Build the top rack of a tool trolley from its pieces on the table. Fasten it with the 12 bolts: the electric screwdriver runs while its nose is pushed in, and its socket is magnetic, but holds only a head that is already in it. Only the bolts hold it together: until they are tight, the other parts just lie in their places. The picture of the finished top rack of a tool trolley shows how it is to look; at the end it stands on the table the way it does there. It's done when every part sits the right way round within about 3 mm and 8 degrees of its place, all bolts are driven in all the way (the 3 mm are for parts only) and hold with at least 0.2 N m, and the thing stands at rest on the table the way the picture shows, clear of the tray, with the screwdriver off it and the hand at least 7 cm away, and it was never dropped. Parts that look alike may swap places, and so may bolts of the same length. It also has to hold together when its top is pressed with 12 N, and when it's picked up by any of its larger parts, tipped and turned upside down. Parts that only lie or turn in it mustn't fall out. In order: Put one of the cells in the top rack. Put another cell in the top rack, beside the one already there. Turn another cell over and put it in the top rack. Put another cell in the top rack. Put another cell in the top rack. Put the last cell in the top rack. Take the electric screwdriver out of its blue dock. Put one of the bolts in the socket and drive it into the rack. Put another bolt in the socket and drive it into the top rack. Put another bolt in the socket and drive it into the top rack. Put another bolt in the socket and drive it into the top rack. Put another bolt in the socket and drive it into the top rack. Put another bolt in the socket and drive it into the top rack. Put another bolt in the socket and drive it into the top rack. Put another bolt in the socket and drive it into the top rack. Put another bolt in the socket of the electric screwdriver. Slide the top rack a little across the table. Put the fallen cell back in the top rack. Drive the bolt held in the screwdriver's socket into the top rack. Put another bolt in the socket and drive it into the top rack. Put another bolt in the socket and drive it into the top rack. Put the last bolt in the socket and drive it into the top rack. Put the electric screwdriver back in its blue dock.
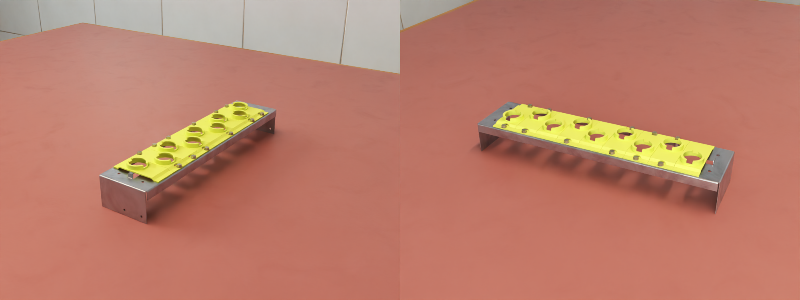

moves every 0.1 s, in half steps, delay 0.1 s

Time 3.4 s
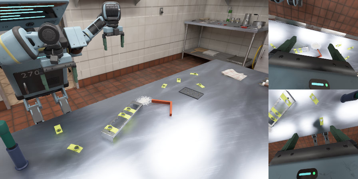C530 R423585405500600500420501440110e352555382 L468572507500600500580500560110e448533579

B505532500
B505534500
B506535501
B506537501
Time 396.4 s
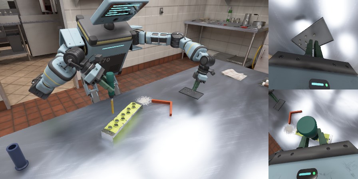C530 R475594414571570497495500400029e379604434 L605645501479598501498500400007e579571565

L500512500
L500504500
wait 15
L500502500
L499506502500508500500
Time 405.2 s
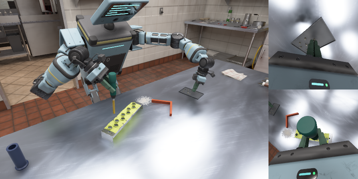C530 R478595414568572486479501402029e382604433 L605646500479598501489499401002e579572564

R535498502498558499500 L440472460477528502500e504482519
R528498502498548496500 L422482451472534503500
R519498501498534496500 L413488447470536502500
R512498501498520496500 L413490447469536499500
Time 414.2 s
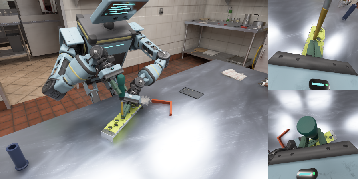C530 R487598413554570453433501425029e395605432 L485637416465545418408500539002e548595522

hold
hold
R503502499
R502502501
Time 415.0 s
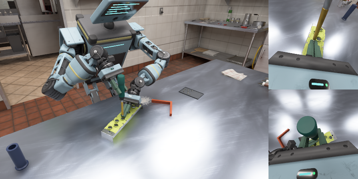C530 R486598414554570453433501425029e395606432 L485637416465545418408500539002e548595522

R499502497
R501502498499492502500
R503500499499478502500
R503500502499468502500
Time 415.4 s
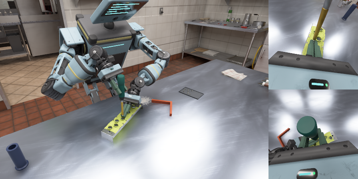C530 R487598414556570455437501422029e395606433 L485637416465545418408500539002e548595522

R502500501500464500500
R501500503500464500500
R501500503500466500500
R502502504499466502500
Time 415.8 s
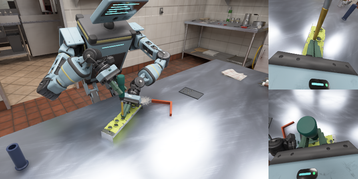C530 R487598414566570472460501408029e389605433 L485637416465545418408500539002e548595522

R501502503499464502500
R501502503500464500500
R501500503500466500500
R501500503499466502500
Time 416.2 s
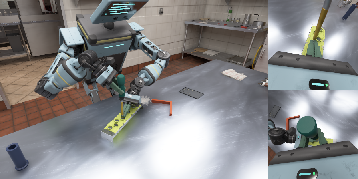C530 R487598415571570491486500401029e386604433 L485637416465545418408500539002e548595522

R501500503500466500500
R499500502500464500500
R499500502500464500500
R499498502500466500500
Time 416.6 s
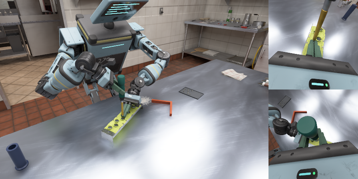C530 R487599416571570510514501401029e388603432 L485637416465545418408500539002e548595522

R498498503497466501500
R498500503497466501500
R499502502500466500500
R499502502500464500500
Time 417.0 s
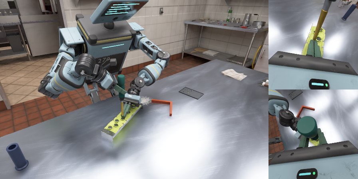C530 R487599417566570528539500408029e392602431 L485637416465545418408500539001e548595522

R498504503500464500500
R499502502500474500500
R500502500500488500500
R501502498500500500500
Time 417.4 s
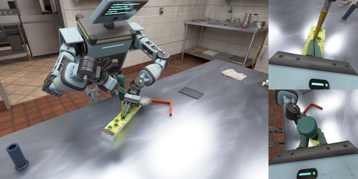C530 R487599417558570542559500419029e399599430 L485637416465545418408500539001e548595522

R501502498500508500500
R501500498500512500500
R499500497500512500500
R499500497500508500500
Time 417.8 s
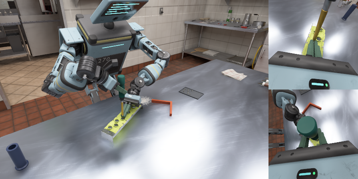C530 R487599417560570539554500416029e398600430 L485637416465545418408500539001e548595522

R501500498500504500500
hold
R500500500
hold
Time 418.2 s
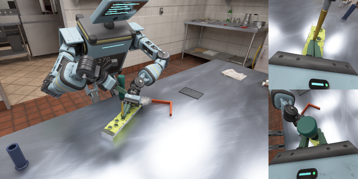C530 R487599417561570537552500414029e397600430 L485637416465545418408500539001e548595522

hold
hold
Re531534511
hold
hold
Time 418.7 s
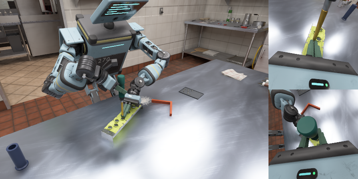C530 R487599417561570537552500414029e399603431 L484637416465545418408500539002e548595522

hold
hold
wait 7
L500506500
L500502500
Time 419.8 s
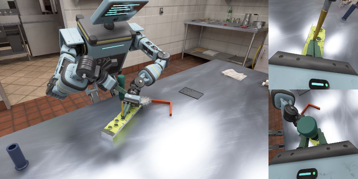C530 R487599417561570537552500414029e400605432 L485637416465545418408500539002e548596522

L500500500
hold
L501502498501500498514
L501502498500500500507
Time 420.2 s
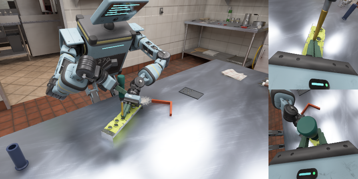C530 R487599417561570537552500414029e401604431 L484637416465546418408500539002e548595521

hold
L502504501
L502502501
R500494500
R499490497
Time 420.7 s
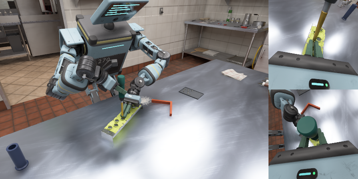C530 R487599417561570537552500414029e401605432 L484637416465546418408500539007e548595521

R499484494500502500500
R496484488499508502500
R497488476499520502500 L502504501
R496494463499536502500 L502506501
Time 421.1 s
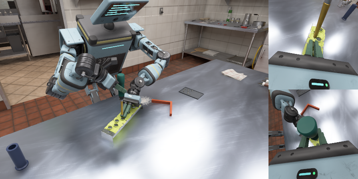C530 R486596416561571535549500413029e401603431 L484637416465546418408500539007e548595521

R496500452499552502500
R497504447499558502500 L502508501
R495508453501552498500
R496512463501540496500
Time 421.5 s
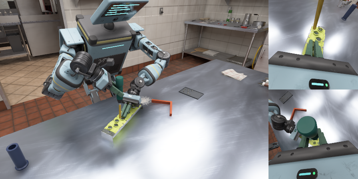C530 R486596406569572511516500401029e395604431 L484637416465545418408500539007e548595522

R498520477501524496500
R499522490499512497500
R499518497
R500510500
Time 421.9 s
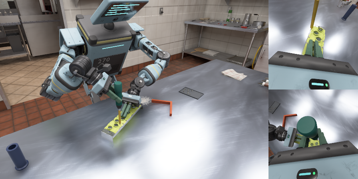C530 R485600401572570497495500400029e392607433 L484637416465545418408500539007e548595522

hold
hold
hold
hold
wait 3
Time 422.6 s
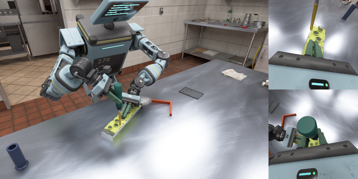C530 R485602401572570496495500400029e391608433 L484637416465545418408500539007e548595522

hold
hold
hold
hold
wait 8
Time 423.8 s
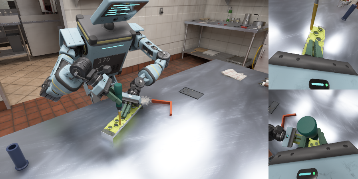C530 R485602401572570496495500400029e391608433 L484637416465545418408500539007e548595522

hold
hold
hold
hold
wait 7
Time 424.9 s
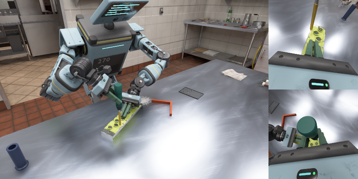C530 R485602401572570496495500400029e391608433 L484637416465545418408500539007e548595522

hold
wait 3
R500500500
R497504501
R494508498
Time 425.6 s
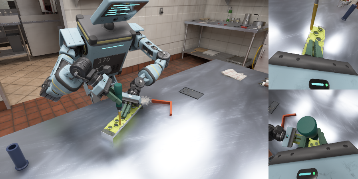C530 R485602401572570496495500400029e391608433 L484637416465545418408500539007e548595522

R496508499
R498506499
hold
hold
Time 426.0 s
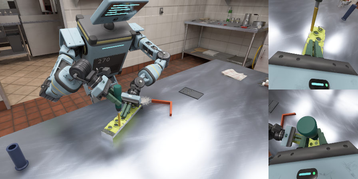C530 R484604400572570496495500400029e390609434 L484637416465545418408500539007e548595522

R500500500
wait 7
R500500500
R500502500
hold
R501502498
hold
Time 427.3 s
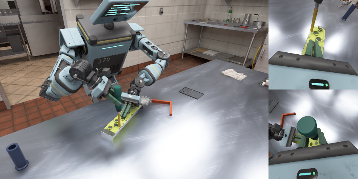C530 R484604401572570496495500400029e390609434 L484637416465545418408500539007e548595522

hold
R502500501
R501502503
R498502503
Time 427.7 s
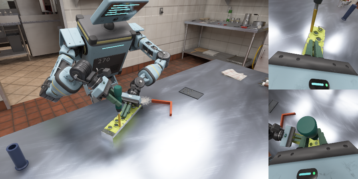C530 R485605401571570496495500400029e390609434 L484637416465545418408500539007e548595522

R497502501
R497502498
R499500497
R502502497
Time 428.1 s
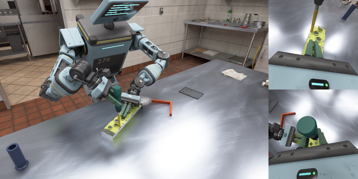C530 R484605401572570496495500400029e389610434 L484637416465545418408500539007e548595522

hold
hold
R500502500
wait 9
R501500498
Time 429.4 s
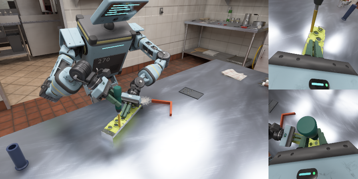C530 R484605401572570496495500400029e389610434 L484637416465545418408500539007e548595522

R504500498
R505500496
hold
R503498499
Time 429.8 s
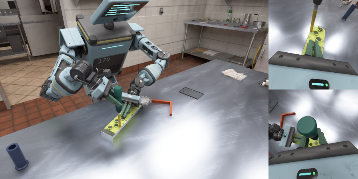C530 R485605400571570497495500400029e390609434 L484637416465545418408500539007e548595522

R502498501
R499498502
R497498501
R497500498
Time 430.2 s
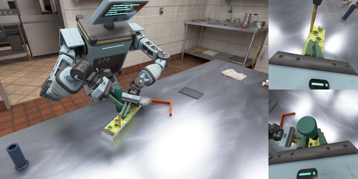C530 R485605400571570496495500400029e390610434 L484637416465545418408500539007e548595522

R498500496
R501502496
hold
R503502499499500502500
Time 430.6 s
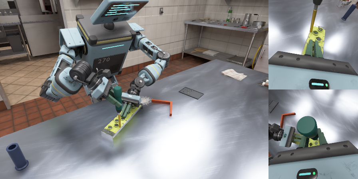C530 R485605400572570497495501400029e390610434 L484637416465545418408500539007e548595522

hold
R500502500
hold
R498500499
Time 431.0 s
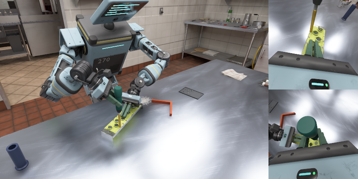C530 R485605400572570497495500400029e390609434 L484637416465545418408500539007e548595522

hold
hold
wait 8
R500504500
R500506500
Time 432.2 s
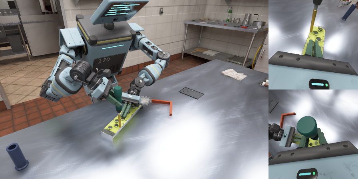C530 R485605400572570497495501400029e390610434 L484637416465545418408500539007e548595522

R500508500
R501510498
hold
R501510498
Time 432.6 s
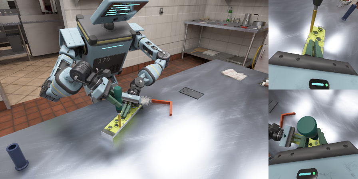C530 R485606400572570497495500400029e390610434 L484637416465545418408500539007e548595522

hold
hold
hold
R500510500
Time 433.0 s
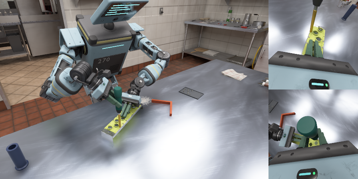C530 R485606400572570497495500400029e390610435 L484637416465545418408500539007e548595522

hold
R501510498
R501510498
R501510498
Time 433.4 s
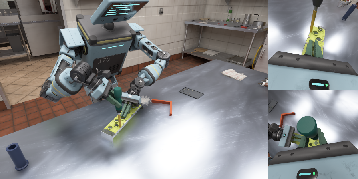C530 R485606400572569496495500400029e390610435 L484637416465545418408500539007e548595522

hold
hold
R501510498
hold
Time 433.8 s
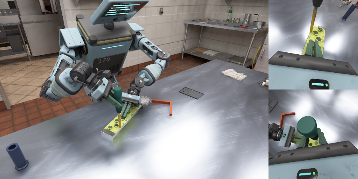C530 R485606400572569497495500400029e390610435 L484637416465545418408500539007e548595522

R501512498
hold
hold
hold
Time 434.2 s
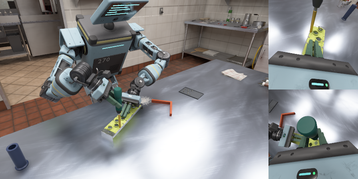C530 R485606400572569497495500400029e390610435 L484637416465545418408500539007e548595522

hold
hold
hold
hold
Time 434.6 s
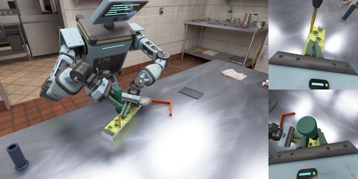C530 R485606400572569497495500400029e390610435 L484637416465545418408500539007e548595522

R501510498
hold
R501512498
hold
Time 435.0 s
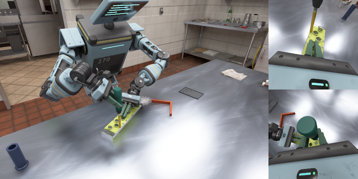C530 R485607400572569497495501400029e390610435 L484637416465545418408500539007e548595522

hold
hold
hold
hold
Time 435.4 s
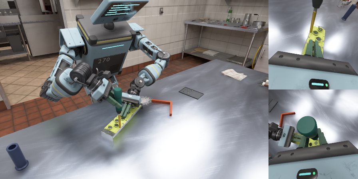C530 R485607400572569497495501400029e390610435 L484637416465545418408500539007e548595522

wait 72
R501508498
R501502498
R500498500
R500492500
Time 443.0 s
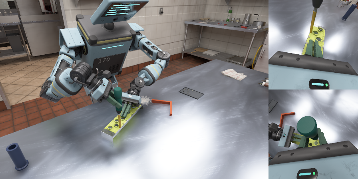C530 R485606400572569497495501400029e390610435 L484637416465545418408500539007e548595522

R498486499
R498470499
R498462499
R500462500 L502504501
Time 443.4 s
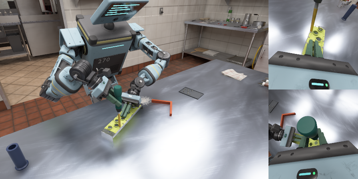C530 R485603400571570497495500400029e390608434 L484637416465545418408500539007e548595522

R502464501 L502500504
R502470501 L505490511
R500480500 L509478518
R500490500 L513466528
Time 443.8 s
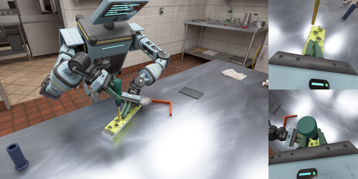C530 R485596400571570496495500400029e393605432 L485637417465546418408500539007e549594522

L518460538502500501500
L528464548507494507500
L538472552513488516500
L545486552519482525500
